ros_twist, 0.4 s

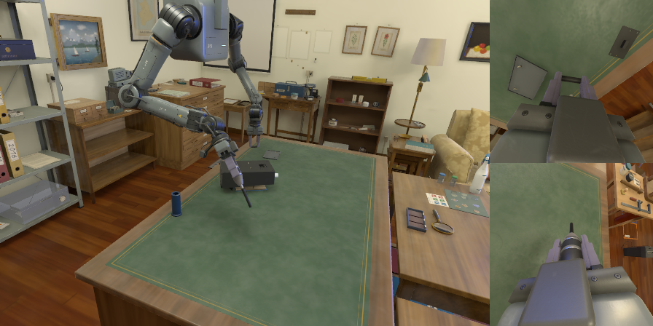R 390 -405 276, 64 -30 -71, 15 -86 49, 37. L 167 362 108, 3 -1 -100, -87 -49 -2, 37. Base. Camera 789 -1315 750, -34 85 -40, 92 39 5

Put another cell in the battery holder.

right_twist: {linear: {x: 0.000, y: 0.000, z: 0.000}, angular: {x: 0.00, y: 0.00, z: 0.00}}
right_gripper: {position: 0.027}
left_twist: {linear: {x: 0.104, y: -0.181, z: 0.063}, angular: {x: -0.03, y: -0.02, z: 0.89}}
left_gripper: {position: 0.028}
cmd_vel: {linear: {x: 0.000, y: 0.000}, angular: {z: 0.000}}
